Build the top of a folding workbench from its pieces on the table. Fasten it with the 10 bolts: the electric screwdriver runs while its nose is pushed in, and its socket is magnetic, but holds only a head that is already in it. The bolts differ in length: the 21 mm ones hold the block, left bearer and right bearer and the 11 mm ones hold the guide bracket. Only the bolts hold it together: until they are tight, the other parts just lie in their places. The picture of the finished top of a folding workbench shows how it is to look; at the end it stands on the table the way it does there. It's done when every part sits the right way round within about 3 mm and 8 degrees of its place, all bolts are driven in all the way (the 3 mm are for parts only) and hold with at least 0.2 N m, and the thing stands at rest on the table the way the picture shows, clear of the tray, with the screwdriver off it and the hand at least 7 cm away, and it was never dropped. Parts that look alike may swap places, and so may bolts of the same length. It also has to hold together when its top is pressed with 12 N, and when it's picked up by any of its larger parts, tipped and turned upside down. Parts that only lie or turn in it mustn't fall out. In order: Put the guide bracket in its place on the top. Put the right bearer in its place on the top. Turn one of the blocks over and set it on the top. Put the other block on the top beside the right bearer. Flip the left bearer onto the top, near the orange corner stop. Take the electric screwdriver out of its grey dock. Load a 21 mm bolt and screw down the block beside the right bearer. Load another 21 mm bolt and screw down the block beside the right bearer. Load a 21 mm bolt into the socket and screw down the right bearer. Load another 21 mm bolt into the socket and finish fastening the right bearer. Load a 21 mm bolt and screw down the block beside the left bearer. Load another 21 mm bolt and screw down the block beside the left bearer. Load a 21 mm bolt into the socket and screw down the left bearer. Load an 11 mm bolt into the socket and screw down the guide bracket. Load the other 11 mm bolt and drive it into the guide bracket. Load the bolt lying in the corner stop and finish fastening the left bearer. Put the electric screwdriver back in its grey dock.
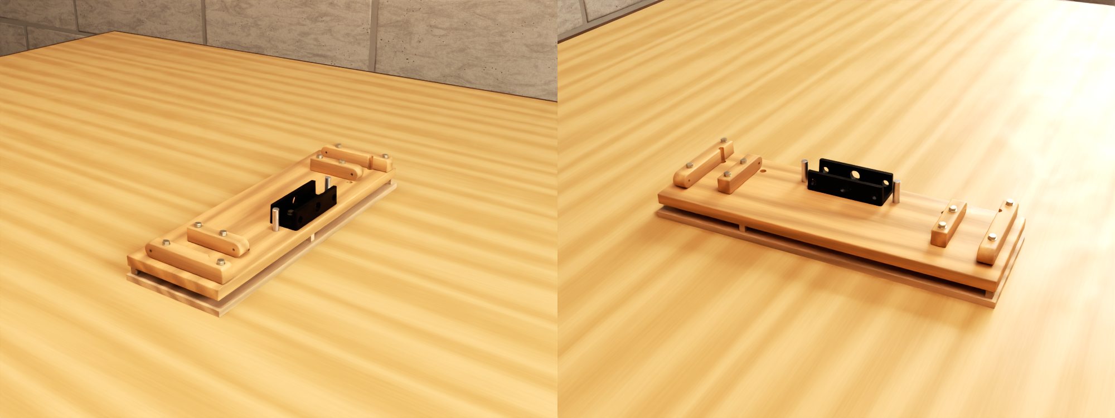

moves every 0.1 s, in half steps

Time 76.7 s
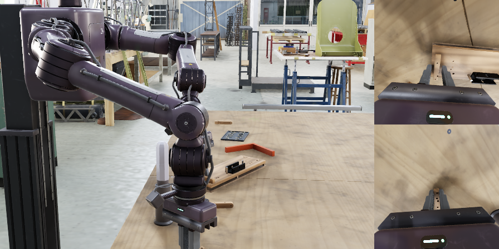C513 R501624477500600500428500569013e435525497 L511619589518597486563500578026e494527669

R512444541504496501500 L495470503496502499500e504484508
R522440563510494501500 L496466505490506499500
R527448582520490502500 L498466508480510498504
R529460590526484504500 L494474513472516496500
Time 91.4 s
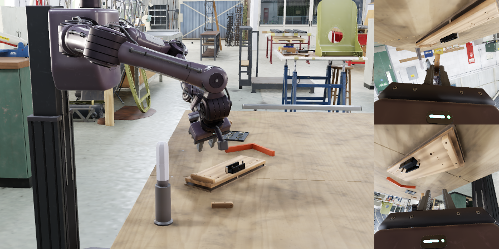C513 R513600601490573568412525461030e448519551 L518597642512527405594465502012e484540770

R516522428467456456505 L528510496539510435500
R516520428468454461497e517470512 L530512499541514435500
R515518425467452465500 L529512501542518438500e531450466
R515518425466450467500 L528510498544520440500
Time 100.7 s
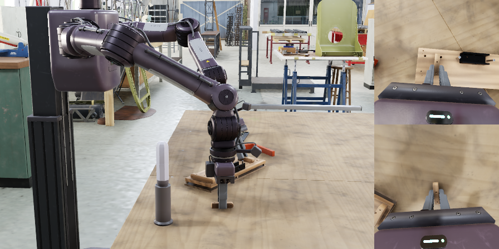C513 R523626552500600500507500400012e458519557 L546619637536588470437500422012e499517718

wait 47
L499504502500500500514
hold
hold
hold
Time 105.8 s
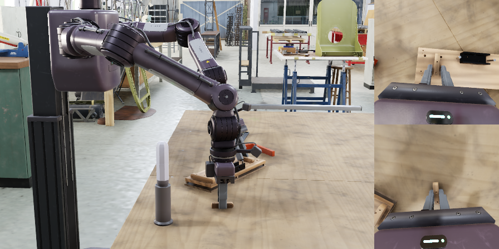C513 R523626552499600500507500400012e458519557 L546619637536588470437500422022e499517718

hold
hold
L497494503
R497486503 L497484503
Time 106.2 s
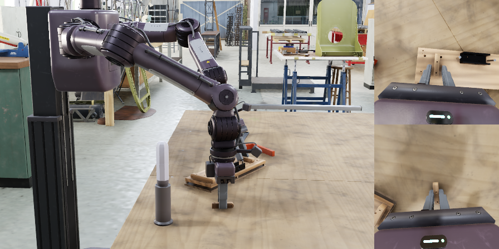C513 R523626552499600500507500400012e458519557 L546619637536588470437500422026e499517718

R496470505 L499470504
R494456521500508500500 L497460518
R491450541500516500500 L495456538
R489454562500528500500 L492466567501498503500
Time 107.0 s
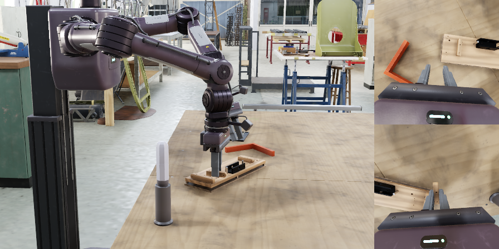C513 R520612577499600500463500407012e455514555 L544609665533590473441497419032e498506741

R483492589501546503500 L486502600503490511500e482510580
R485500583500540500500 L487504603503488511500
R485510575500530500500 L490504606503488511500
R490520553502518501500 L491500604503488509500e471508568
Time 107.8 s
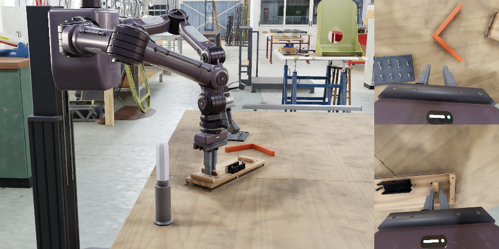C513 R517618597498600501437499422012e461519559 L540611707522596482457493410032e486507772

L492500600503488509500
L485504604505488510500e461520545
R498496499e503502503 L488498601505488510500
L488500601505488510500e469508532
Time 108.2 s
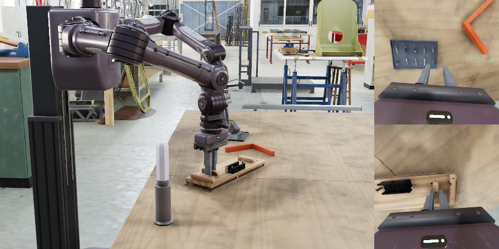C513 R517618597499600501437500422012e461519559 L539610732515598487467492406032e477509783

L492500602504486508500
L487506605505486510500e469518526
Re505498504 L489500603505488510500
L488500601505488510500
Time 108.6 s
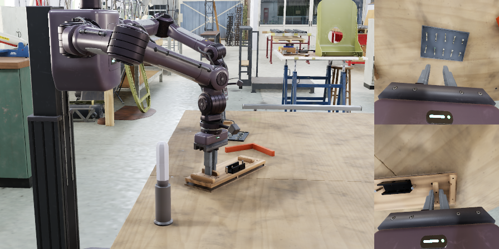C513 R517618597499600501437500422012e461519559 L536612756509599491477494403032e469511790

L489498597506488508500
L487502596508486509500
L489500597506486508500e492516506
L489502597506488508500
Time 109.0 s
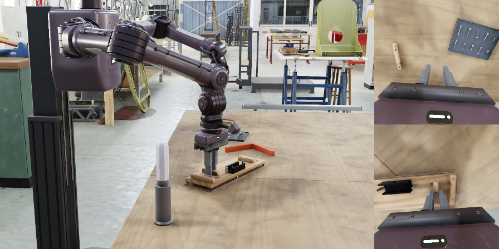C513 R517618597499600501437500422012e461519559 L535612778503600496488497401032e465513793

L488504599506490506500
L491506598505494504500
L489512597503494503500
L490518581
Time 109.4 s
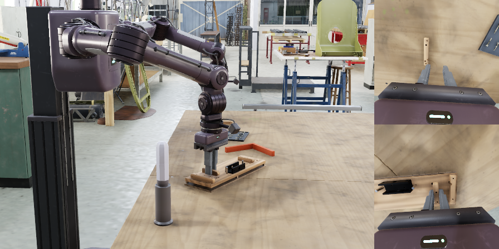C513 R517618597499600501437500422012e461519559 L533615800500600499493499400032e465515793

L494524559502498501500
L496528534
L496526513502500501500
L497516501
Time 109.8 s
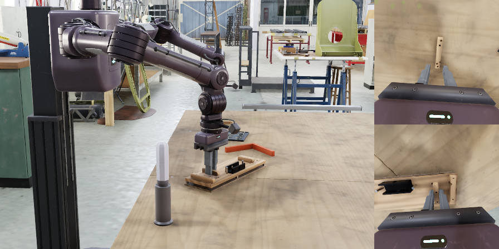C513 R517618597499600501437500422012e461519559 L533621806499600500493500400032e467518792

hold
hold
hold
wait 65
R496500499 L499502497
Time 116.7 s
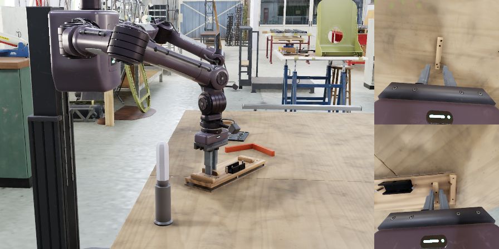C513 R517618597499600501437500422012e461519559 L533621806499600500493500400032e467518792

R494504498498500499500 L501512496
R494506498 L502518494
R496506499 L502518494e514520490
R498506499 L501514498
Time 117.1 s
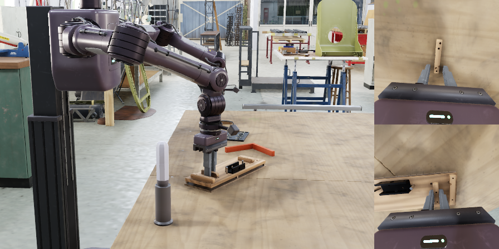C513 R517619597499600500437499422012e461519560 L534625806499600500493500400032e469520790

R498508499 L496510499
R498506499 L496504499
hold
R496502499500500500500
L499498497500500500468
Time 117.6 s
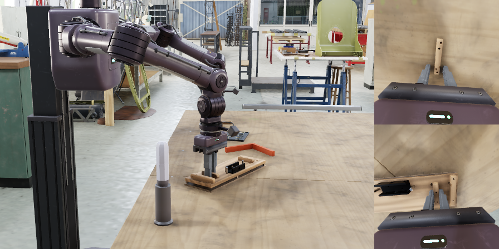C513 R517620597499600500437499422012e461519560 L533627806499600500493500400032e469522790

hold
hold
hold
hold
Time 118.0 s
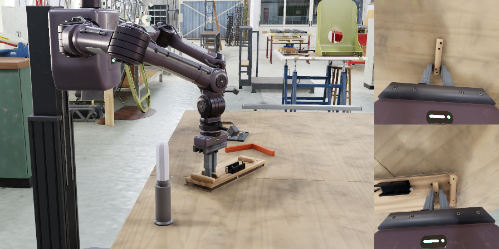C513 R517620597499600499437499422012e461519560 L533627806499600500493500400017e469522790

hold
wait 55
R496502499500500500514
hold
hold
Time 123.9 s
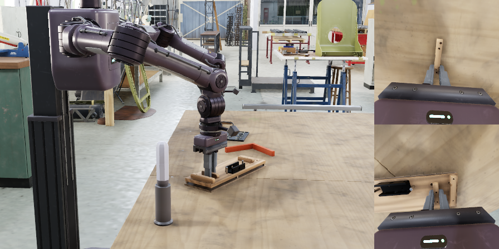C513 R517620597499600499437499422014e461519560 L533627806499600500493500400012e469522790

hold
hold
hold
R498494499 L496492499
R500480500 L497476497
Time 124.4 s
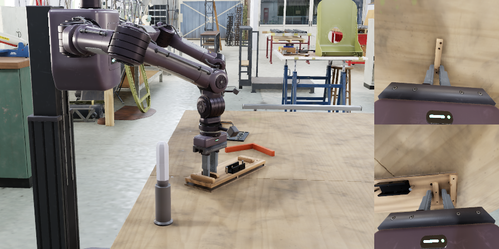C513 R517620597499600499437499422026e461519560 L533626806499600500493500400012e469521790

R499464504 L495460488498502499500
R498452520504502499500 L490450465492506498500
R495448542510506501500 L483450440485514495500
R495452565515510505500 L479460420473524492500
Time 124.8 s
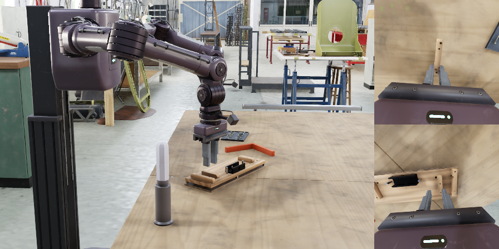C513 R517611602499600503436502424026e461516559 L532617799501600494488494401012e463517795

R493462584525512508504 L478470409464534489500
R491474589532516510500 L480480408459540485500
R492480587538520512500 L481484406454540480500
R492482587540520512500e500518500 L478488407455538476500
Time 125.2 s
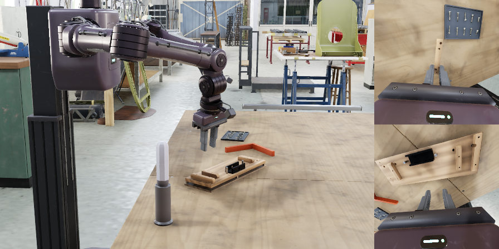C513 R516604622494596526426514434030e462518560 L527612779506593463459469414012e453518799

R494480588541520515500 L478488409456538472500e469508511
R496478589541520517500 L480486408456536467500
R498478587541518517500 L481482404457534464500
R494482588540518519500 L476486407457530462500
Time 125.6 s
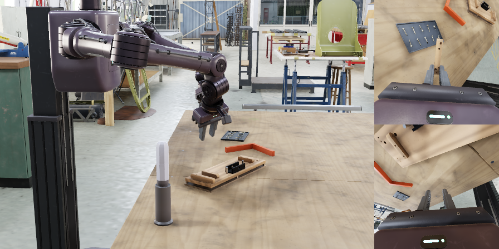C513 R515600642490583555415522451030e462524561 L523610758511574433430458442012e446520802

R494480588540518521500 L479484412459528458500
R494480588540516521500 L479486412459524456500
R495482591539514523500 L478488409459522456500
R494482592539512524500 L478486409458518452500
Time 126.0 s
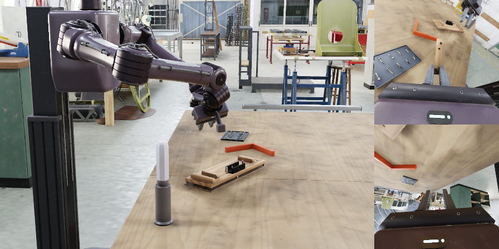C513 R515596662486560578407519469030e464534564 L518607739515545412409471470012e443523803

R493482592539512524500 L480484410460514452500
R491484589539512524500e506556535 L476482409464510455500
R492486587535510523500 L473484410470506461500
R490488587530506520500 L477488420479502473500
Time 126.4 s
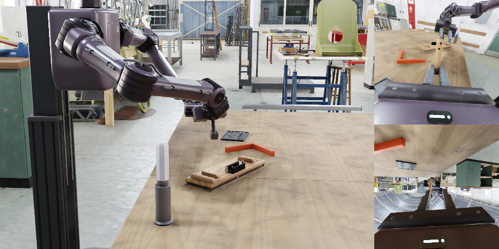C513 R514592683484533593402508480030e465546571 L514603719517514402402496483012e451529799

R489490582522504515500 L481492433486502485500
R491490570514502509500 L486494452494502494500
R489494555507502504500 L489494467499500497500
R490498541 L495496484
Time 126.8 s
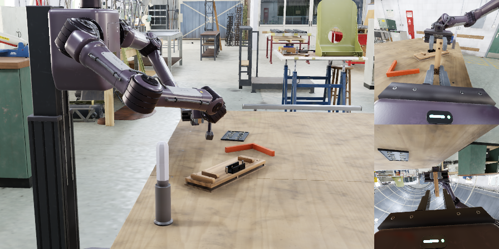C513 R512591699483520597402502483030e467555580 L511602708517506402401502483012e453533798

R492502525
R495502509
hold
hold
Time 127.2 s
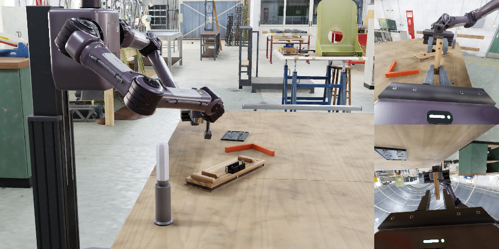C513 R512591703484520597401502483030e468556582 L511602708517506402401502483012e454533798

hold
hold
R498498499
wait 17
R495498503498500499500
R493498510496500499500
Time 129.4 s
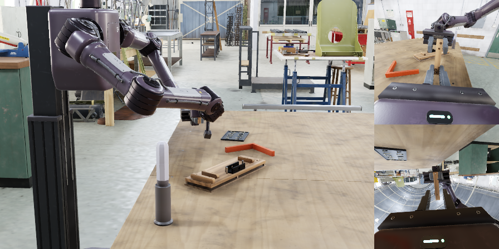C513 R511591704484521596401502483030e468556583 L511602708517506402401502483012e454533798

R493500517496500499500
R492504520
R494504519
R496502513
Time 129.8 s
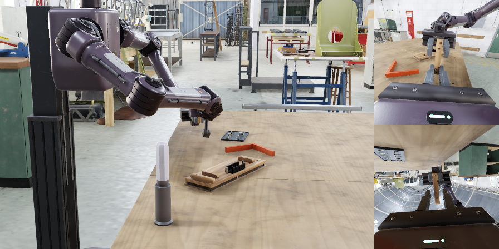C513 R510592708484522596401502483030e469556585 L511602708517506402401502483012e454533798

R495500509
R496500505
R497500503
hold
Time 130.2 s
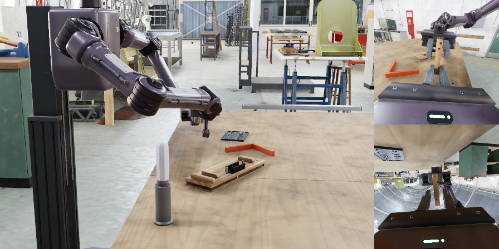C513 R510592710484522596401502483030e470557587 L511602708517506402401502483012e454533798

hold
R499496497500500500470
hold
hold
hold
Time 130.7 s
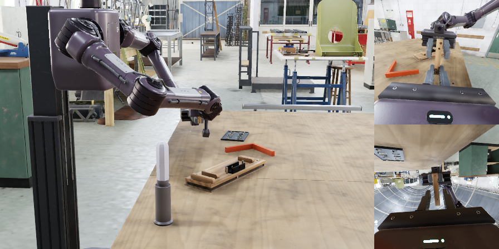C513 R510592710484522596401502483030e470557587 L511602708517506402401502483012e454533798

hold
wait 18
L497498497501500498518
hold
hold
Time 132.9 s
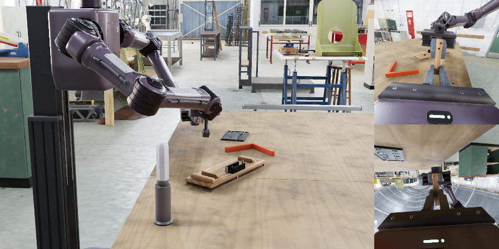C513 R510592709484522596402502483012e470557586 L511602707517506402401502483012e454533798

hold
hold
L498498499
L498498499500500500500
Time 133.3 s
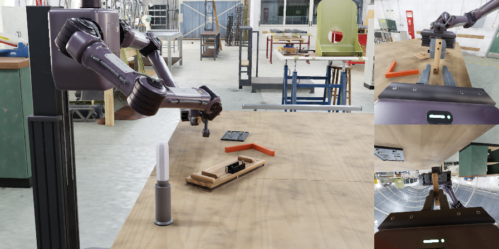C513 R510592709484522596401502483012e470557587 L510602707517506402401503483030e454533798

L497498510
L492498525
L492496539
L491496550
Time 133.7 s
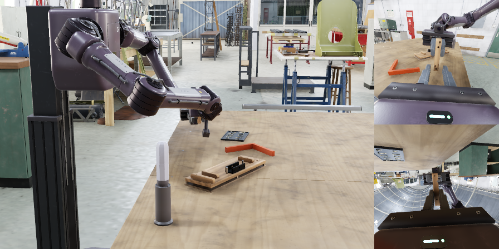C513 R510592709484522596401502483012e470557587 L510602713517506402401502483030e451532799

R503502490 L503500551508496509500
R513506477499500497500 L521508546516488522483
R526508458492500491500 L536512538525480533500
R536512444482500484500 L542516532531474543500
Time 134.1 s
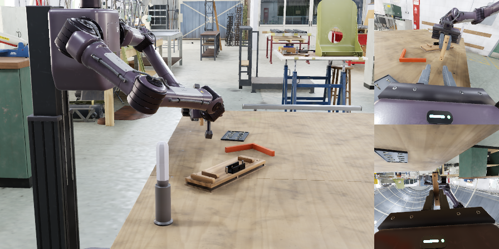C513 R513594705485526595402504483012e470555585 L514604724524521405404490474030e445526802

R543514436470500476500 L546518529534468546500
R545516430458498468500 L548520527534462546500
R545516428451494462500 L549520524533458544500
R545516430449492461500e531418501 L550518522531456541500
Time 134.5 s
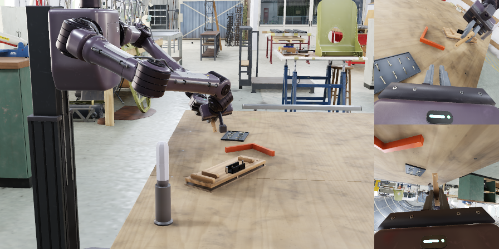C513 R523597689492555583405521477012e474541580 L525608729535553423423469444013e442522803

R544516432448488465500 L549516519529456534500
R546514433445486466500 L545516518527460527500
R546514433445486468500 L538518518519470520500
R545514434444484470500 L533512516509482511500
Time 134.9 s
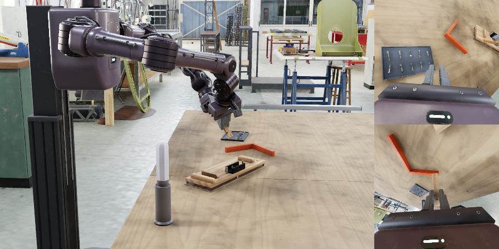C513 R534601674503584553415531457012e480525584 L536612734540574446451468419013e449522801

R545516434443482474500 L518508510505492504500
R546518433442480478500 L508502502
R544520432441480482500
R544522432440480484500
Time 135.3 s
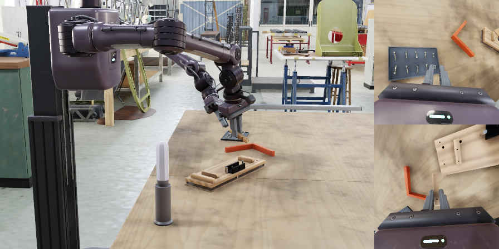C513 R544605659513598513428519433012e486514598 L539614735541576449454469417013e451523800

R541526435450482487500
R535534442463486493500
R524538455476492495500
R513538473489496496500
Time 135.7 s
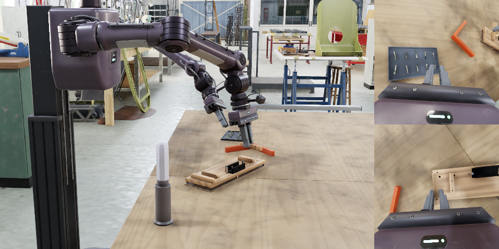C513 R553612647520597485437501423012e489515611 L539614735541576449454469417013e451523800

R504534487496498499500
R499524496
R496512499
R496504499
